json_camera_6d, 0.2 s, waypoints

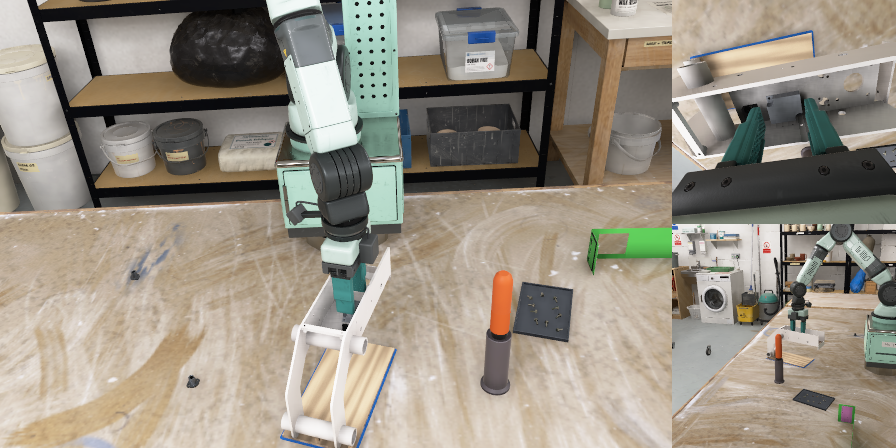R 25 113 1034, 8 84 54, 34 -53 78, 47. Camera 1579, -8 -84 -54
{"arm": {"position": [0.025, 0.113, 1.034], "rotation": [-0.936, -0.121, 0.332, 0.344, -0.529, 0.776], "gripper": 0.047}}

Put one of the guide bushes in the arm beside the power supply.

{"arm": {"position": [0.024, 0.111, 1.032], "rotation": [-0.933, -0.125, 0.338, 0.351, -0.525, 0.775], "gripper": 0.047}}
